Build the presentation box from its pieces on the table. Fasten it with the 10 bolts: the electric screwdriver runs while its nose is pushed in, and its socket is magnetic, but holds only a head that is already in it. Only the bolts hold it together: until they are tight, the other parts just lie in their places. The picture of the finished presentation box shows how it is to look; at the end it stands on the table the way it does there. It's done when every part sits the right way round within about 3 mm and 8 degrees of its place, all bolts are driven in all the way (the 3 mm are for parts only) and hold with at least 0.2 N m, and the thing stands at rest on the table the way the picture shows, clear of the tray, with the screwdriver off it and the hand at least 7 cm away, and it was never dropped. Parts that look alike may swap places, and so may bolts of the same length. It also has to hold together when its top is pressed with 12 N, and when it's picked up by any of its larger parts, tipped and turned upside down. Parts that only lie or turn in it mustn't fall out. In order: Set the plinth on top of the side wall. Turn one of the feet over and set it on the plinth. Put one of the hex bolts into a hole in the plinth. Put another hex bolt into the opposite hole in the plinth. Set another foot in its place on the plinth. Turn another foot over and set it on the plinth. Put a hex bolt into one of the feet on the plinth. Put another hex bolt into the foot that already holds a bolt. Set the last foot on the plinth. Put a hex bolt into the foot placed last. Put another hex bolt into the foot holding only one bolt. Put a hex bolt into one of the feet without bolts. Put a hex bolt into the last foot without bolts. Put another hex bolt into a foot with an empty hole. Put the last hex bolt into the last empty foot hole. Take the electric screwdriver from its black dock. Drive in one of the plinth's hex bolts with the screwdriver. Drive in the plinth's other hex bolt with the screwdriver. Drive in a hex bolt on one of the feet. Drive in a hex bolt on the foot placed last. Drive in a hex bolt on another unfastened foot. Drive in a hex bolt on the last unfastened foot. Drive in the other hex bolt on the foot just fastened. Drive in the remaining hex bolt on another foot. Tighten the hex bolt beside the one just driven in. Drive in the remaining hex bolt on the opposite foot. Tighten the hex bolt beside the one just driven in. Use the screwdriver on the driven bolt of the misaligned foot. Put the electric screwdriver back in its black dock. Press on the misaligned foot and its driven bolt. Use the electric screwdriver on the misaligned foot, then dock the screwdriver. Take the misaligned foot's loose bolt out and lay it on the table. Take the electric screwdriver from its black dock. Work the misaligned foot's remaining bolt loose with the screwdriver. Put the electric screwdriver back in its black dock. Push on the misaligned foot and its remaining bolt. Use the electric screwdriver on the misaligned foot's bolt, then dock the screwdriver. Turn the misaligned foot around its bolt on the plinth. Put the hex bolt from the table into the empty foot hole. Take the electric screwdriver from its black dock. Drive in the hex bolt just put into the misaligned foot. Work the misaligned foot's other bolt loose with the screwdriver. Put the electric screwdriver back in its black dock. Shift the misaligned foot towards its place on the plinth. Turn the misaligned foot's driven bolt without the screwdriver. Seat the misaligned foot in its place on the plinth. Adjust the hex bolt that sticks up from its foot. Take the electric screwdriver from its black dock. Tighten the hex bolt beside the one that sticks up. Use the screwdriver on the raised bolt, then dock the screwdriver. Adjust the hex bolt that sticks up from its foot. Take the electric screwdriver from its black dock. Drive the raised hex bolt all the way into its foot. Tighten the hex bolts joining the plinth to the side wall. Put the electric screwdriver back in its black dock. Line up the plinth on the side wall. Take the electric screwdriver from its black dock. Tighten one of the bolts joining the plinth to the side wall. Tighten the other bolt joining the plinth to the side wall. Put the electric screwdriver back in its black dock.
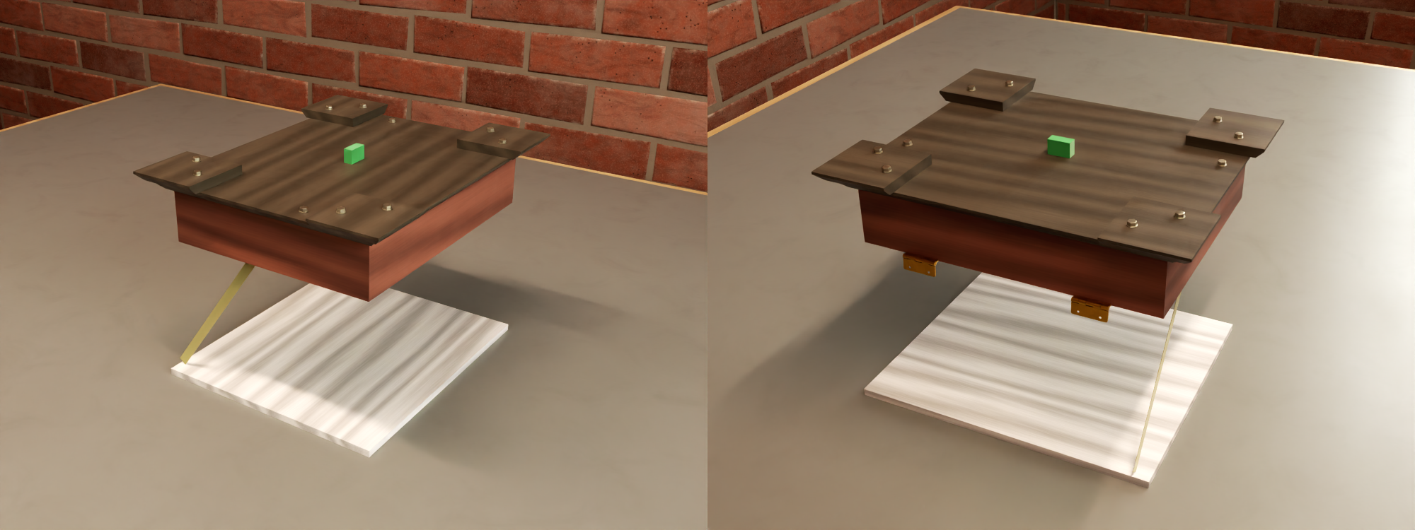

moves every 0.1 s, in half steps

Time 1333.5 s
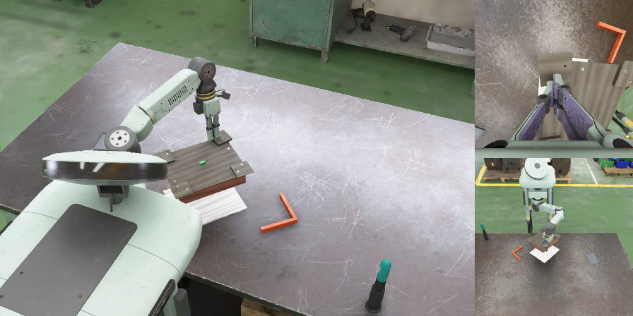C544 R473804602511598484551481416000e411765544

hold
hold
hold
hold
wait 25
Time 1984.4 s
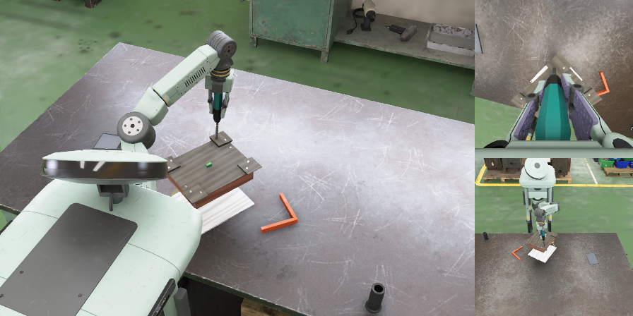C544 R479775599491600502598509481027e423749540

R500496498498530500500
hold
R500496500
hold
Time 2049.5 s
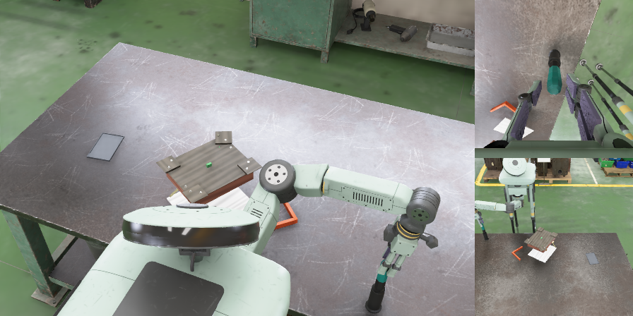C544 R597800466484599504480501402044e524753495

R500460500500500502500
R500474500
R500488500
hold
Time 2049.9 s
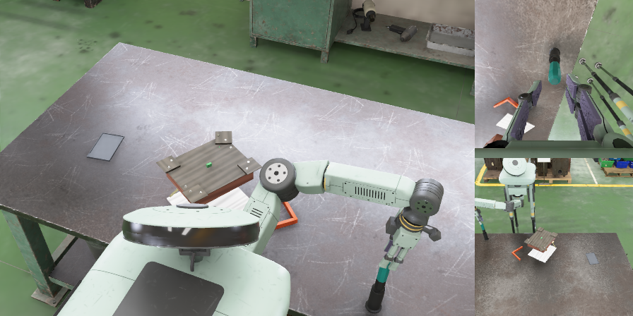C544 R597794466483598504480501402044e524750494

hold
hold
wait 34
R500494500
R500484500
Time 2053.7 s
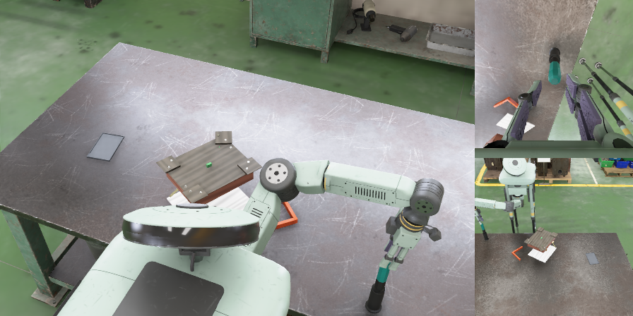C544 R597794466483598504480501402044e524750493

R500472500
R500466500
R500466500
R500470500
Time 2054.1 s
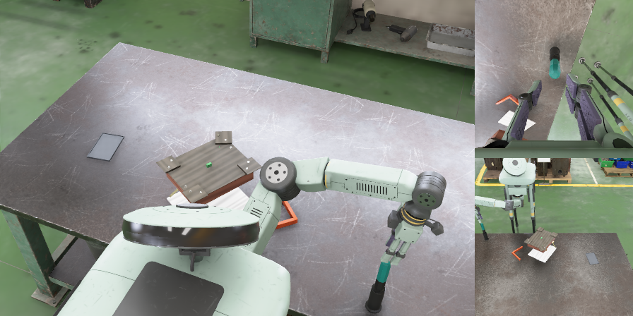C544 R597788466483598504480501402044e524747492

R500480500
hold
hold
hold
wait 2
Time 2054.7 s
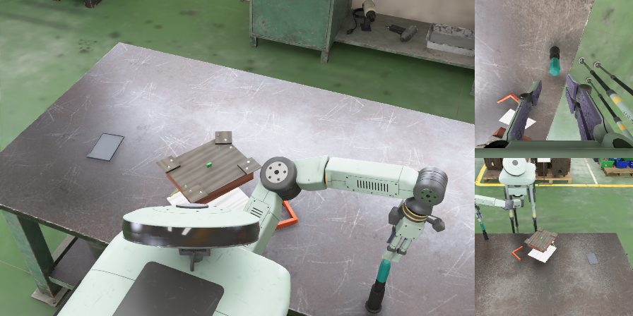C544 R597785466483598504480501402044e524746491

B502504500
B504509500
B507515500
B510520500
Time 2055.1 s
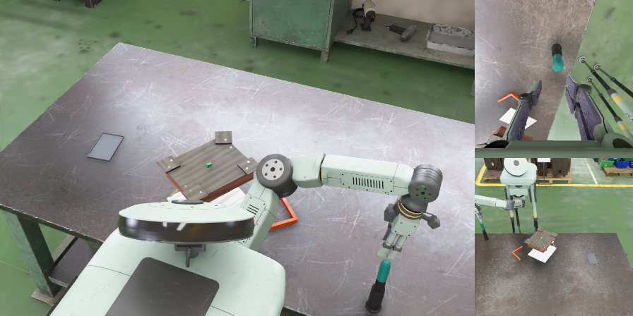C544 R595785469483598504480501402044e522746493

B512526500
B514531500
B516535500
B518538500
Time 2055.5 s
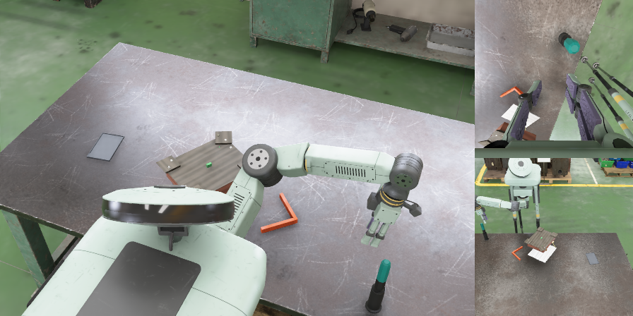C544 R584785480483598504480501402044e513746503

B520540500
B520542500
B521544500
B521545500
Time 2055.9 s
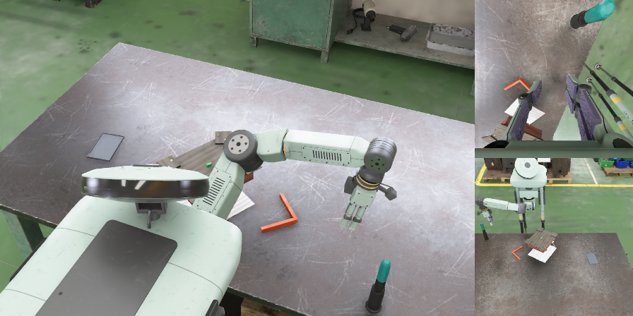C544 R571785494483598504480501402044e500746517

B521545500
B520543500
B519541501
B519540500
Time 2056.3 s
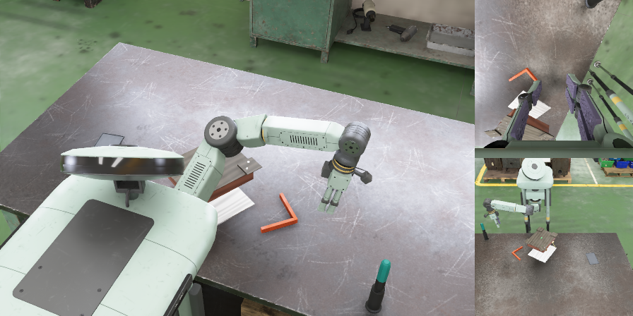C544 R558785509483598504480501402044e487746532

B517536500
B516533500
B513528500
B510522500
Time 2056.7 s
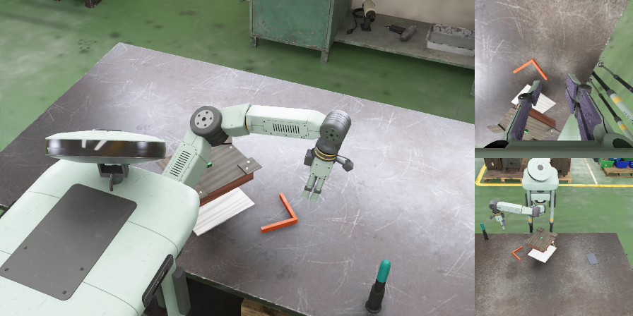C544 R548785520483598504480501402044e476746544

B508517500
B506511500
B503506500
hold
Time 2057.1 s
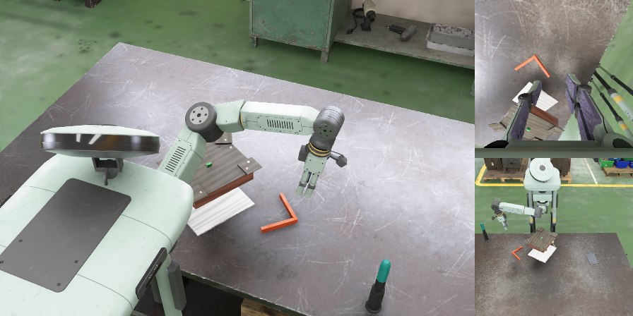C544 R545785523483598504480501402044e473746548

hold
hold
hold
hold
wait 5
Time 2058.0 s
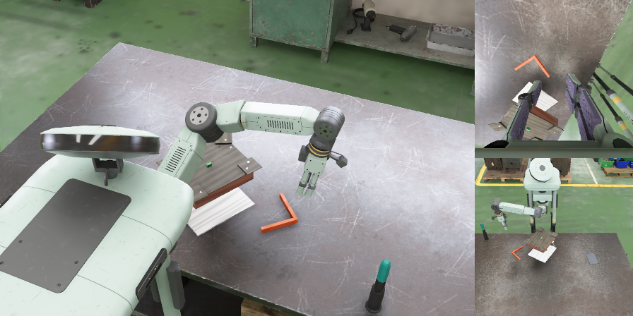C544 R545785523483598504480501402044e473746548

R498500502500500500532
R493502509502494500500
R483504519502486498500
R470506538504476497500
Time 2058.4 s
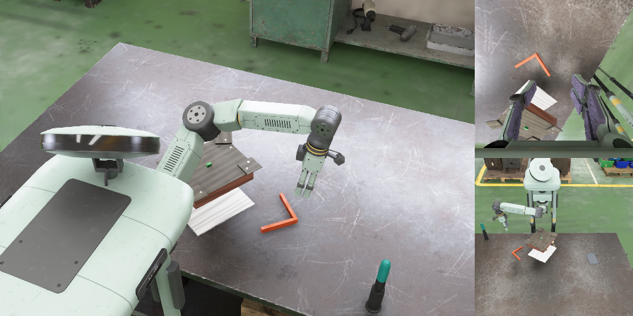C544 R543786526483599504487502401067e470746549

R459508554505468495500
R449510568505458495500
R438512578507450493500
R435512582507448493500
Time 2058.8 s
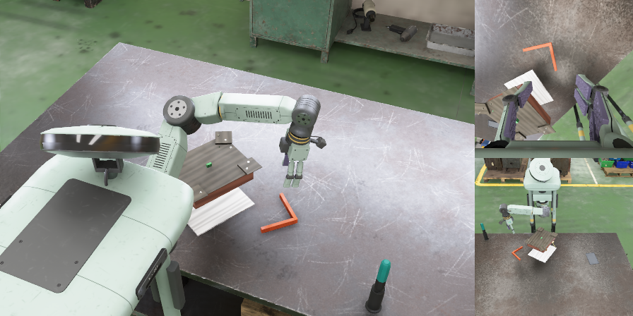C544 R532788540487599504518507402076e456745555

R435512580507448493500
R437512580505448495500
R435512580505448495500e422516517
R435512580505450493500e426530521
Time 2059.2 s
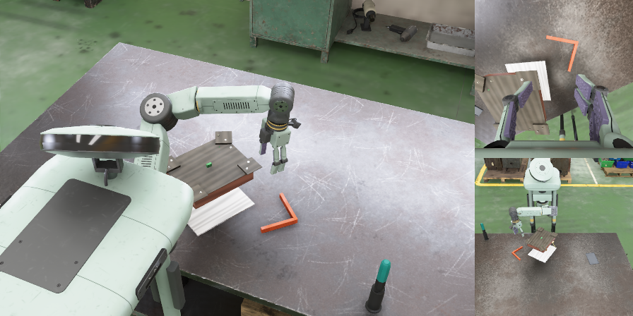C544 R519790557490599503553508416076e438745558

R433514583505448493500
R433514585505448495500
R433512583505448495500
R435512582503446493500
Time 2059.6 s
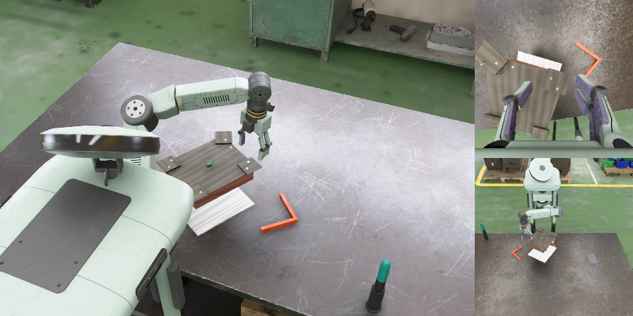C544 R507793572493600503578508437076e423749560

R435514582503446493500
R437514580503448493500
R435512582503448493500
R436512578501450496500e459514495
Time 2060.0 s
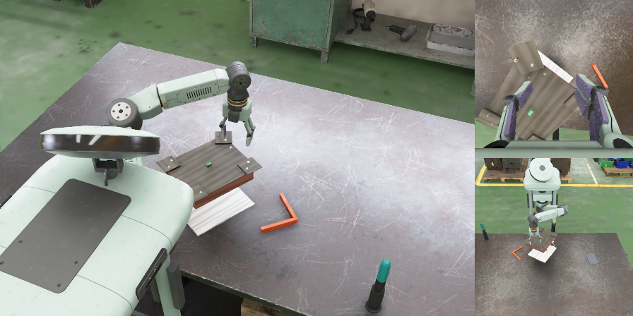C544 R492796591497600502597503475076e412750559

R440512573501452496500
R449514559501460496500
R463512543502472498500
R478512526502484498500
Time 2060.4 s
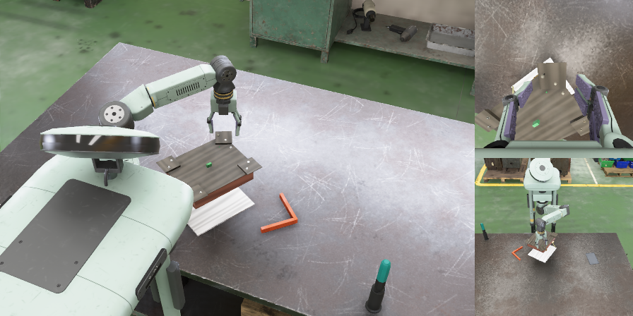C544 R483798603499600502600501501076e406753558

R490508514502492500500
hold
hold
R502500500
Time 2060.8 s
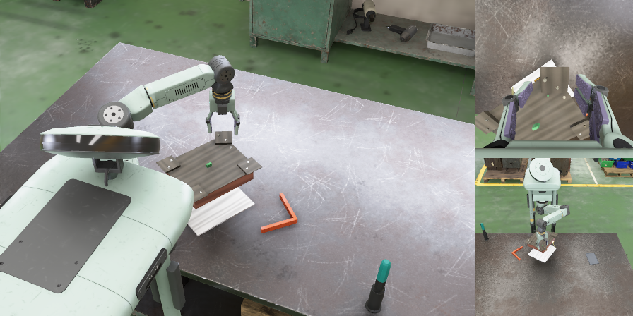C544 R482799604499600503600501503076e405753558

hold
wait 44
R500502500
R500504500
R500508500
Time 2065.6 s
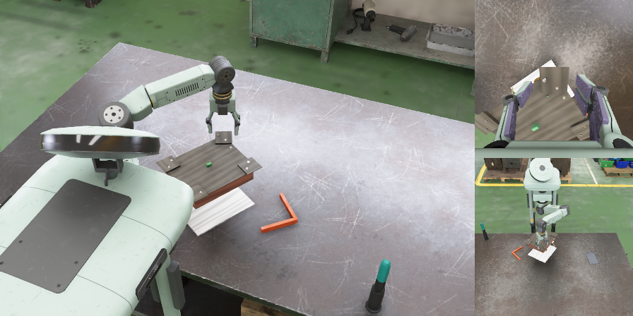C544 R482800604499600503600501503076e405753558

R500514500500500498500
R500520500
R500522500
R500520500502500500500
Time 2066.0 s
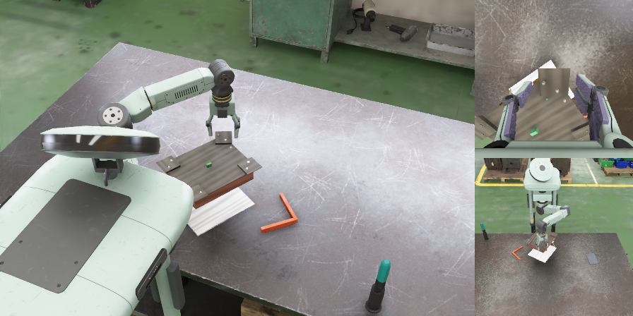C544 R482803604500600503600500503076e404755558

R500516500
R500512500
R500506500
R500504500
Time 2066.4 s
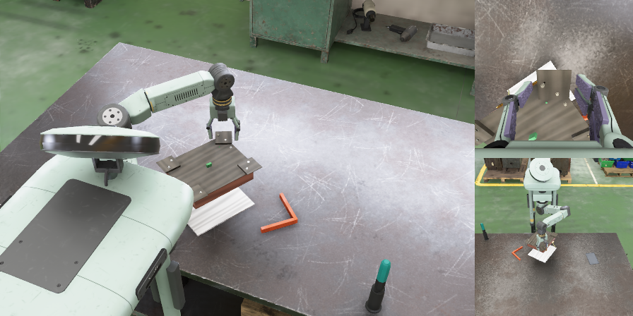C544 R482806604500600503600500503076e404756559

R500502500500500500469
hold
hold
hold
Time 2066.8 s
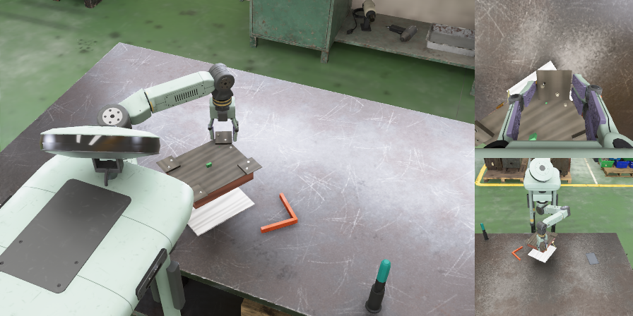C544 R482806604500600503600500503060e404756559

hold
hold
hold
hold
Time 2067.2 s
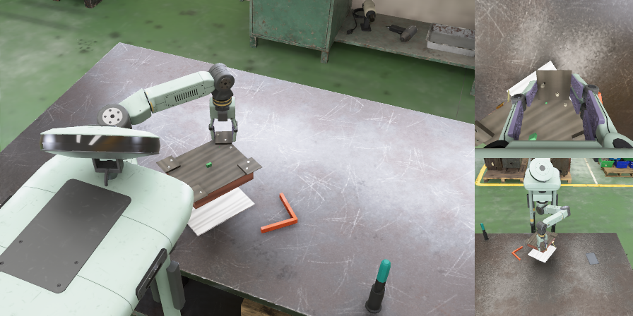C544 R482806604500600503600500503058e404756559

hold
hold
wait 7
R500500500500498500500
R498500500500496500500
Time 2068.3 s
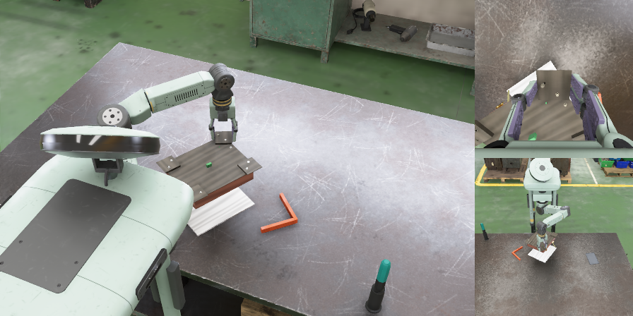C544 R482806604500600503600500504058e404756559

R498500500500496500500
R500500500500496500500
R500500500500494500500
R500500500500494500500
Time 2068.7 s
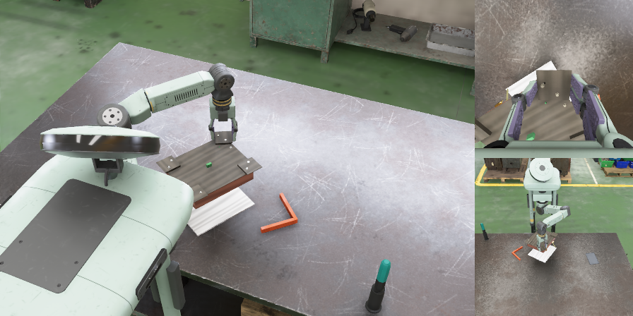C544 R482806604500600503600500508058e404756559

R500500500500496500500
R500500500500496500500
R500500500500494500500
hold
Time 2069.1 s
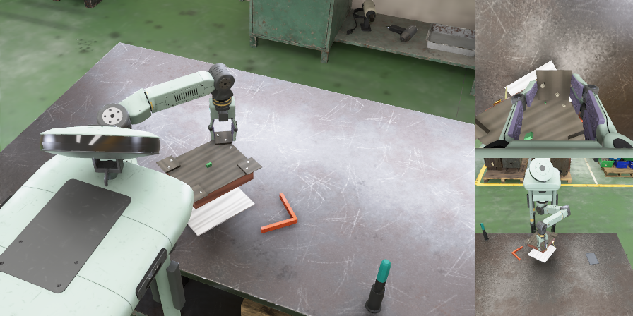C544 R482806604499600503599500511058e404755558

R500500500500496500500
hold
hold
R500500500
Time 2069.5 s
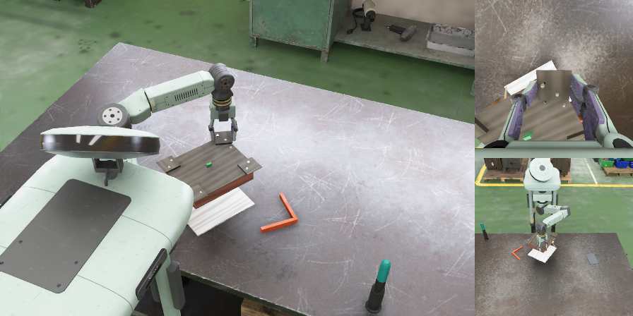C544 R482806604499600503599500513058e404755558

hold
hold
hold
hold
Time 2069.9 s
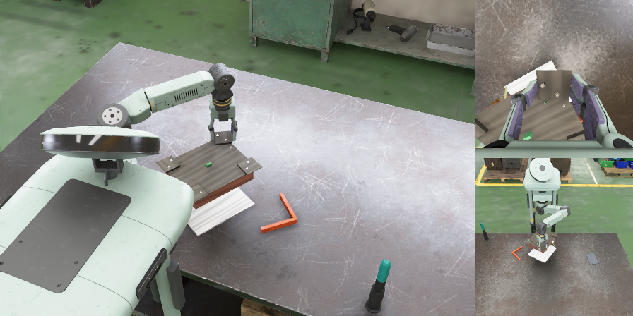C544 R482806604499600503599500513058e404755558

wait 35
R500500500498500500500
hold
R500500500498500502500
hold
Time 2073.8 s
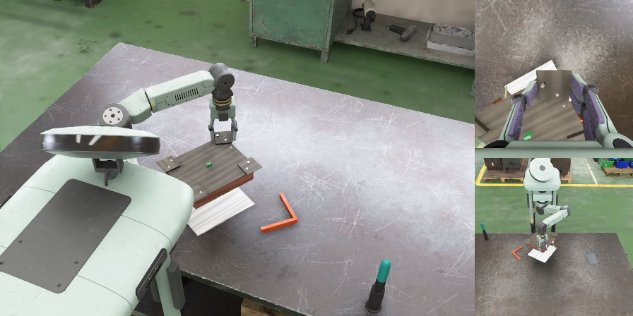C544 R482806604499600502599501513058e404755559

R500500500498500502500
R500500500498500502500
R500500500498500502500
R502500502498500502500
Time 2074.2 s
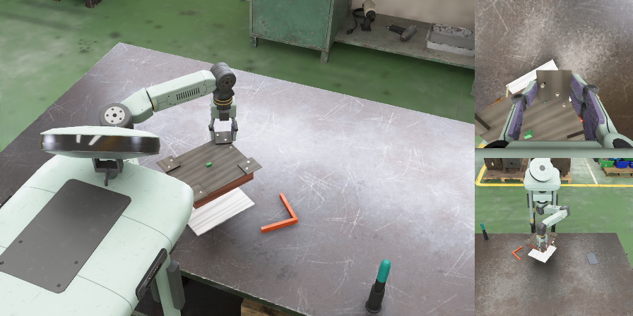C544 R482806604497600501599503512058e405755559

R502500502498500502500
R500500500498500502500
hold
R500500500
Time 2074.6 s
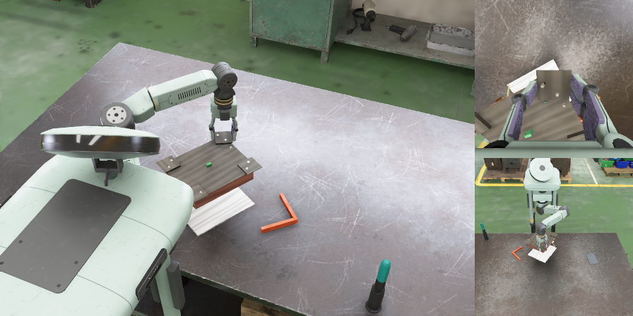C544 R482806604496600501599504512058e406755559

hold
hold
hold
hold
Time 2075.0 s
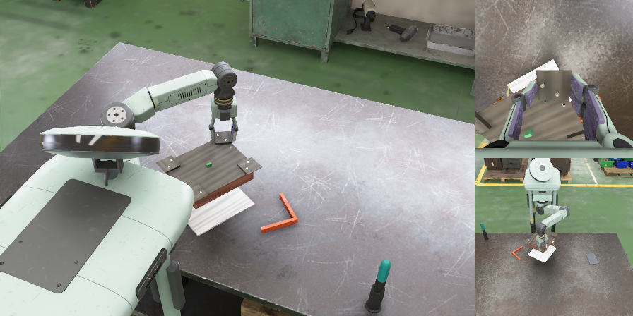C544 R482806604496600501599504513058e406755559

hold
hold
hold
hold
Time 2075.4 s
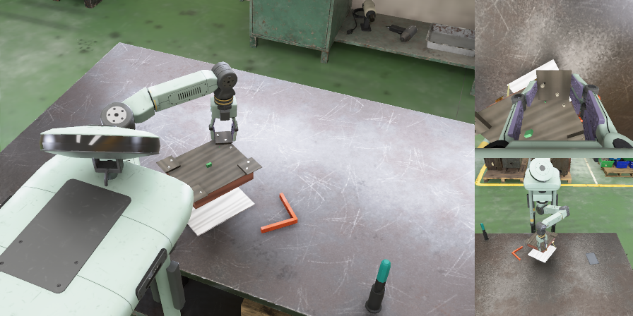C544 R482806604496600501599504513058e406755559

hold
hold
hold
hold
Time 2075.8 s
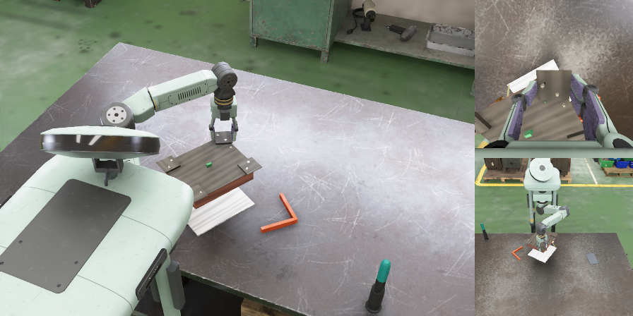C544 R482806604496600501599504512058e406755559

hold
hold
hold
hold
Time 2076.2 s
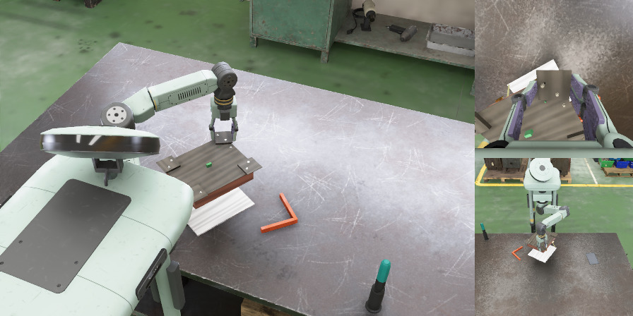C544 R482806604496600501599504512058e406755559

hold
hold
hold
hold
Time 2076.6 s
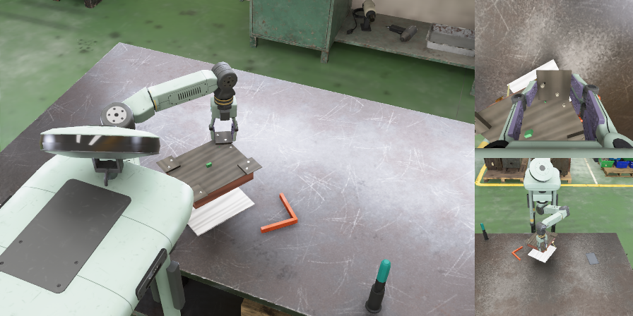C544 R482806604496600501599504512058e406755559

hold
hold
hold
hold
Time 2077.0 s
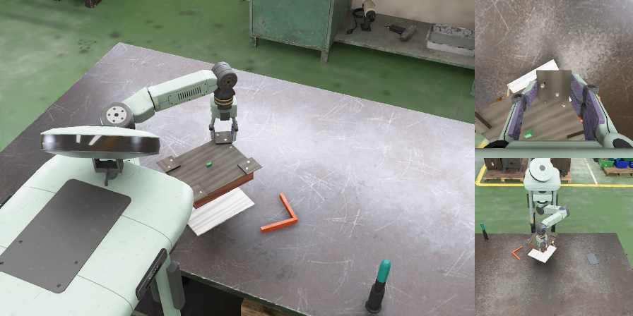C544 R482806604496600501599504512058e406755559

hold
hold
hold
hold
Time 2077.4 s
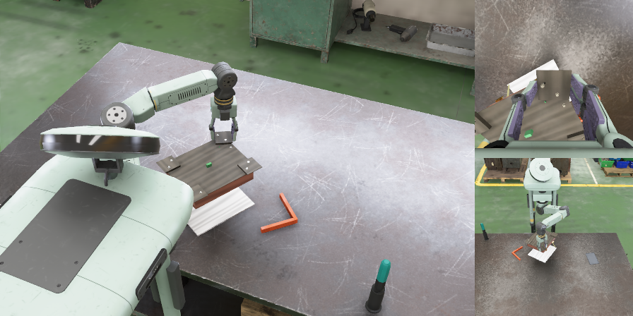C544 R482806604496600501599504512058e406755559

hold
hold
hold
hold
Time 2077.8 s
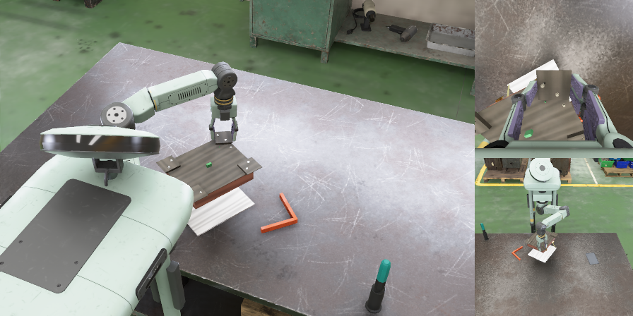C544 R482806604496600501599504512058e406755559

hold
hold
hold
hold
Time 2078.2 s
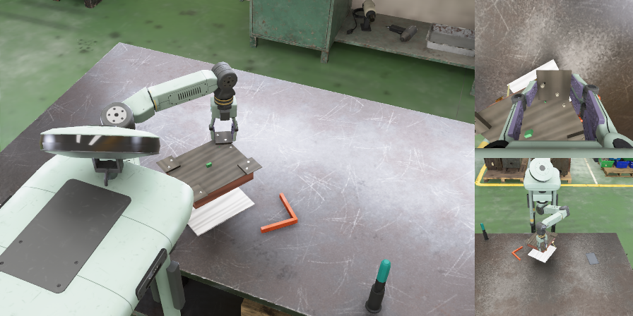C544 R482806604496600501599504512058e406755559

hold
hold
hold
hold
